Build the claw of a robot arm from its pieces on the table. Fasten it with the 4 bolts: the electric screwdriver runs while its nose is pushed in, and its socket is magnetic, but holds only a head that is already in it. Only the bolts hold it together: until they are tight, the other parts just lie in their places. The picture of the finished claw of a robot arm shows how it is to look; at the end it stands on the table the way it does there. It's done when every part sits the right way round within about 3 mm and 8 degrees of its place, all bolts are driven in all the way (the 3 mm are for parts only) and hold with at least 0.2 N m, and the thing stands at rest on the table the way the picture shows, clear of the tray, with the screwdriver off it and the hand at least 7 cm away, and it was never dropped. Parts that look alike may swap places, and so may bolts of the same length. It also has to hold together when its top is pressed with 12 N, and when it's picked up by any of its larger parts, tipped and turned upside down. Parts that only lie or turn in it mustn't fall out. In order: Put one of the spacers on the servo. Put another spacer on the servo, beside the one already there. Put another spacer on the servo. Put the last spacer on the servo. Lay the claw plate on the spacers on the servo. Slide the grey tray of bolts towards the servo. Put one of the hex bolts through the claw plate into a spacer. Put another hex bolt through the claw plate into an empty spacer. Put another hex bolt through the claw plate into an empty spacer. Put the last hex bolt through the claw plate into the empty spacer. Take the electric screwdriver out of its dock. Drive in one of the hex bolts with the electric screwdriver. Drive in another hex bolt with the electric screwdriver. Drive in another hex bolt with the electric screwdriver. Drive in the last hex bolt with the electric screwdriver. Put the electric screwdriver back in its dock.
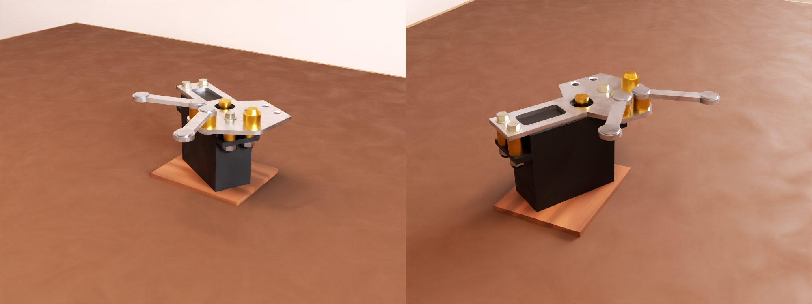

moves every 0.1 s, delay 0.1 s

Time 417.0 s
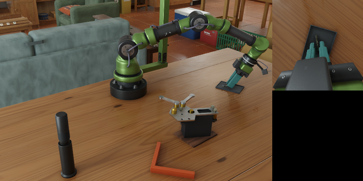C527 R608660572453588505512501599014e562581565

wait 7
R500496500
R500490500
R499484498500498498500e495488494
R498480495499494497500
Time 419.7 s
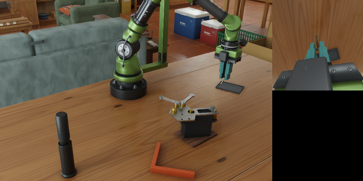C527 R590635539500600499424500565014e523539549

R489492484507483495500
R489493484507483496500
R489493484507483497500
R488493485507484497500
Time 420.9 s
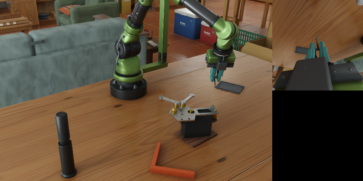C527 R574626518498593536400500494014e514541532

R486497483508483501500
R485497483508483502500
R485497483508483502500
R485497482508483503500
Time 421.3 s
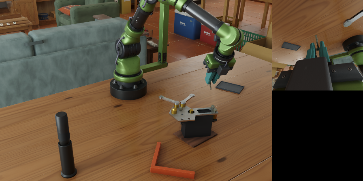C527 R566624509483587546406500465014e515546524

R484497481508483503500
R484498481507483504500
R484498481507483504500
R484498480507484505500
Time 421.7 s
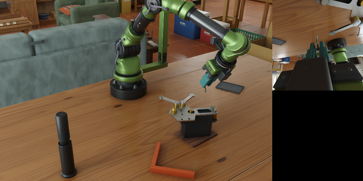C527 R560623502468581549416500445014e519552517

R483498480506484505500
R483499480506483505500
R483499478506482506500
R483499477506483507500
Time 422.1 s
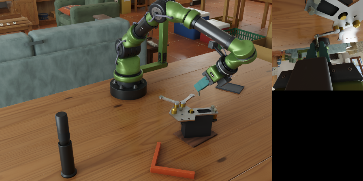C527 R552623491447572545435500424014e523559513

R482499476505483507500
R481500475505483507500
R481501474504483507500e519511505
R482502474504483507500e519510507
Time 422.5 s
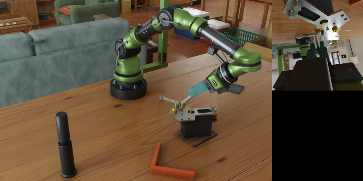C527 R544623480430563534456500410014e531564513

R484504476503484506500e515509505
R486507479502487506500
R491508486501492504500
R496509494
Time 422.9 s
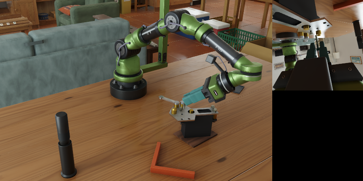C527 R539625472421556524471500404014e535568514

R499507498500499500500
R499503500
hold
hold
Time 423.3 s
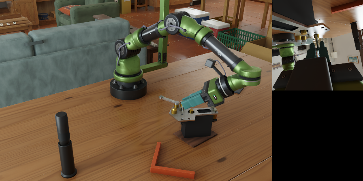C527 R539627472421556523471500404014e535569513

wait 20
R500501500
R500504501
R500505501
R500504500
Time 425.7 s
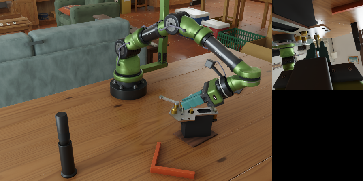C527 R539628472421556524471500404014e535569513

R500503500
hold
hold
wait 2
Re505500505
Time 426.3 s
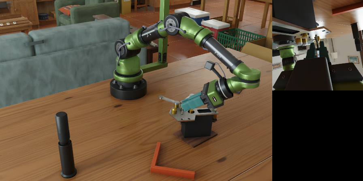C527 R539629472421556523471500404014e535569512

hold
hold
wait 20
R500501500
R500503500
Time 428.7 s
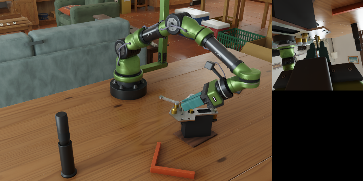C527 R539629472421556523471500404014e536570513

R500503499
R500503499
R500503499
R500503500
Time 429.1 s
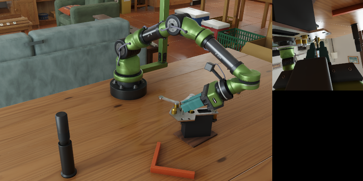C527 R539631472421556524471500404014e536570513

R500503500
R500504500
R500504500
R500504500
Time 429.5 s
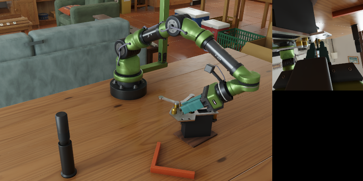C527 R539632472421556523471500404014e536571512

R500505500
R500505501
hold
R500501500
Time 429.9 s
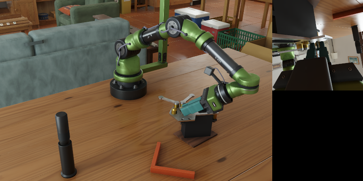C527 R539634472421556523471500404014e536572512

hold
hold
Re512500511
hold
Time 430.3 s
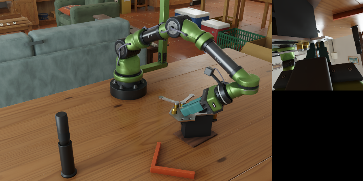C527 R539634472421556524471500404014e538572514

hold
hold
R500500500500500500514
R500500500500500500504
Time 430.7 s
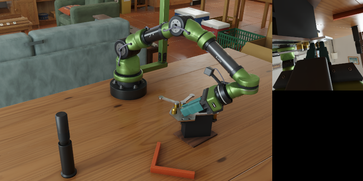C527 R539634472421556523471500404014e539572515

hold
hold
hold
hold
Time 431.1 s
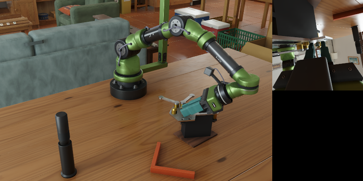C527 R539634472421556523471500404018e539572515

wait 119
R500498500
R500493500
R498486499500499500500
R495479498500498500500
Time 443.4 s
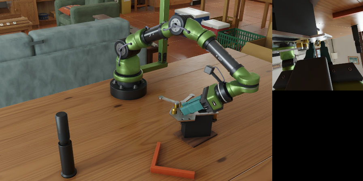C527 R538631472421556523472500404018e539570516

R486476494500496499540
R469480486500492499540
R457487480500489499540
R453491478500487499540
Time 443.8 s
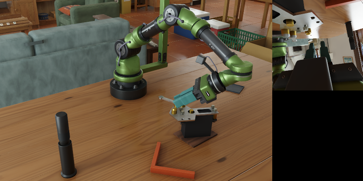C527 R526623466419558514483500401024e531560518

R453493478500486499538
R453493478500486500500
R453494478501485499500
R452494477501485499500
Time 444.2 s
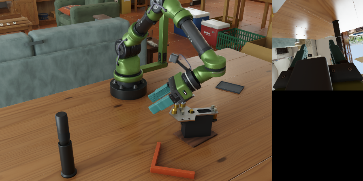C527 R505620456419559497505501400062e520550520

R453493477500485499500
R453493478499485499500
R453494478500485499500
R455495478500485499500
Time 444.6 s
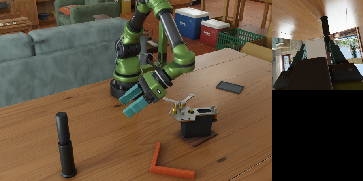C527 R484617446423560479527501404062e508544523

R457497478500486499500
R458498479500487499500e477494502
R459499480500488499500
R462500481500489499500
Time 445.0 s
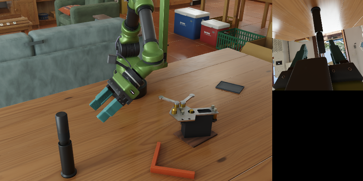C527 R465616437430561464546501411062e499541524

R465503482500491500500
R469506483500493500500
R475508485500495499500
R484508490
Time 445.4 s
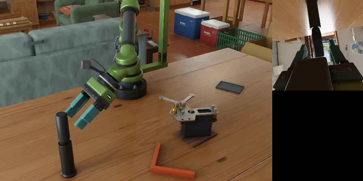C527 R452619429435562457555500417062e493543521

R491506495499499500500
R497503497
hold
R500500500
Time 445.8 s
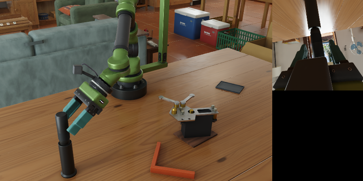C527 R449620428435562456556500417062e493544519

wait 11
R499501499
R497502499500501501500
R495503499
R495503498
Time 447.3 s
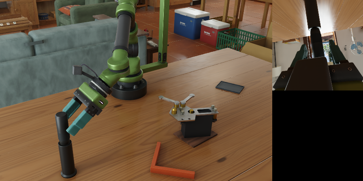C527 R449621428434561457555500417062e493544518

R496503498
R498503498
R498502499
hold
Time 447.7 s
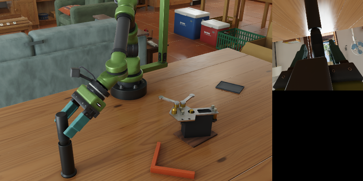C527 R447622427434561457555500417062e492545517

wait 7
R500500500500500500460
R500500500500500500460
R500500500500500500460
hold
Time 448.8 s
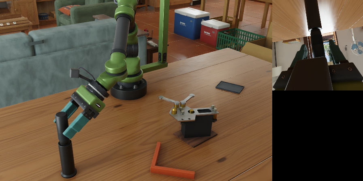C527 R447622427434561457555500417059e492545517

R500500500500500500460
R500500500500500500460
R500500500500500500490
R500500500500500500490
R500500500500500500490
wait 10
R500498500
R500493500
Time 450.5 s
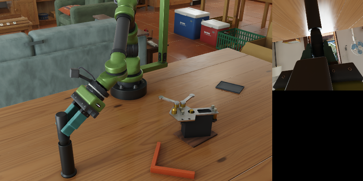C527 R447622427434561457555500417033e492545517

R500485500
R500476500
R500468500
R500460499
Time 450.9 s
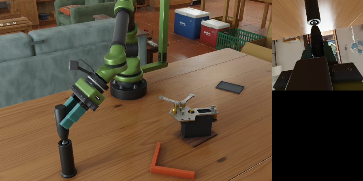C527 R447613427434561457555500417033e491542521

R500454499
R500450500
R505453503
R516462507
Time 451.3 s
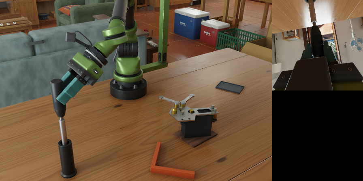C527 R448592427434562457555500417033e491539528

R528475513
R538488518
R544496521
R546500522
